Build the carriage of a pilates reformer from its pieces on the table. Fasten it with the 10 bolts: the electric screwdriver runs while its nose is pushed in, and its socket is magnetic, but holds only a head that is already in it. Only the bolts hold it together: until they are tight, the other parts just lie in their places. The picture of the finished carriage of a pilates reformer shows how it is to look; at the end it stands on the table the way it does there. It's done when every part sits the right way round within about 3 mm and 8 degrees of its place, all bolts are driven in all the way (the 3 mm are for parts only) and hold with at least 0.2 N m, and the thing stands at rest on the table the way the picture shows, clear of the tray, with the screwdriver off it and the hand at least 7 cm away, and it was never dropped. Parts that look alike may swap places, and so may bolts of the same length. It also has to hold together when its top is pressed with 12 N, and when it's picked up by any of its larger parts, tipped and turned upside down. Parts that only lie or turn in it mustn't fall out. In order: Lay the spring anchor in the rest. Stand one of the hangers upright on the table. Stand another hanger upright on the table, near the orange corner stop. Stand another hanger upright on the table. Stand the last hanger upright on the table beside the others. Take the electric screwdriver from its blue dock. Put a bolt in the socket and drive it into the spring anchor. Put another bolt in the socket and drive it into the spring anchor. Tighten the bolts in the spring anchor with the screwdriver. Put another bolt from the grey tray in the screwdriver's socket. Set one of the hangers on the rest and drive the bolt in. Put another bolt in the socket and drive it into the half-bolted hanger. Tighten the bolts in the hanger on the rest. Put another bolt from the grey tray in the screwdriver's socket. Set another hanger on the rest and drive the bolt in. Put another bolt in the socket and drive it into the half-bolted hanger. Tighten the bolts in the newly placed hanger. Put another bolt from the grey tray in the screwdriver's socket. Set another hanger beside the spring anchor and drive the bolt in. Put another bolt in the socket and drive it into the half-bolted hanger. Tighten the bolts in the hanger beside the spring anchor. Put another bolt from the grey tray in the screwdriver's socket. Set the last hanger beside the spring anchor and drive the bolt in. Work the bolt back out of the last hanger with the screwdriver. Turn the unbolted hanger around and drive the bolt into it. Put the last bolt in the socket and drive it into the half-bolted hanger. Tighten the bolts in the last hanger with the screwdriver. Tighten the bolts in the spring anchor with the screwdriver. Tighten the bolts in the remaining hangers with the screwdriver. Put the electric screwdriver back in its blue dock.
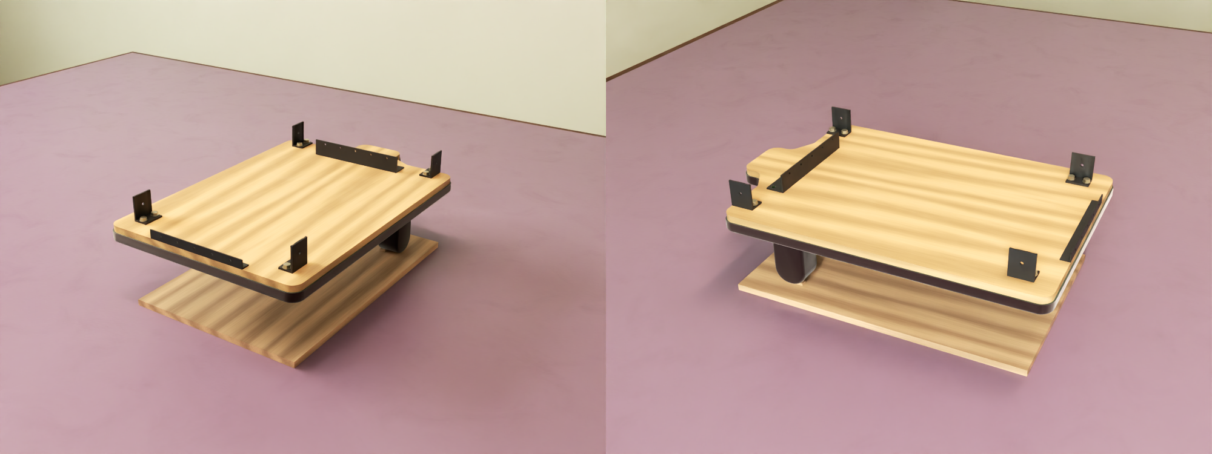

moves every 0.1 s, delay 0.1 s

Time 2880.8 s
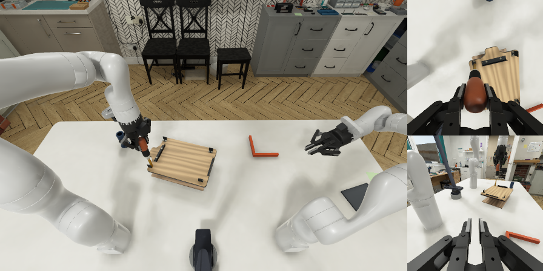C550 R610653358409524468466499594013e674591318 L443642355502600499551499586034e419528288

hold
hold
hold
hold
hold
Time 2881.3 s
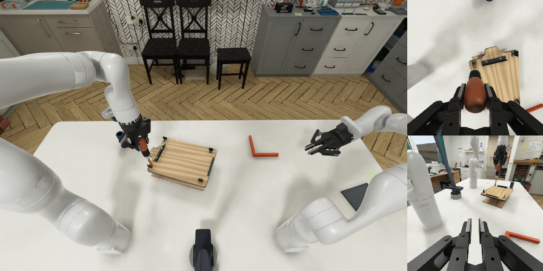C550 R610653358409524468466499594013e674591318 L443642355502600499551499586034e419528288

hold
hold
hold
hold
hold
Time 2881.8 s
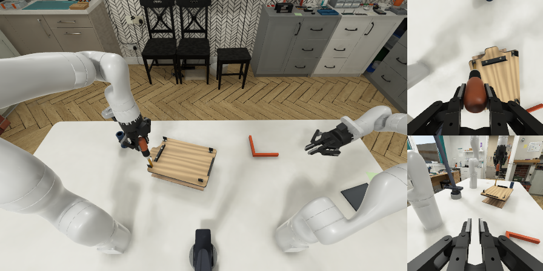C550 R610653358409524468466499594013e674591318 L443642355502600499551499586034e419528288

hold
hold
hold
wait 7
L500500500
L500504500
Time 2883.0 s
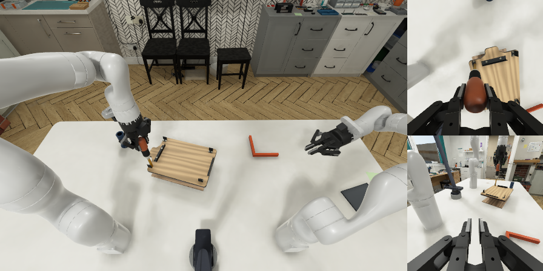C550 R610653358409524468466499594013e674591318 L443642355502600499551499586034e419528288

L500507500
L500507500
L500504500
L500501499
L499498499
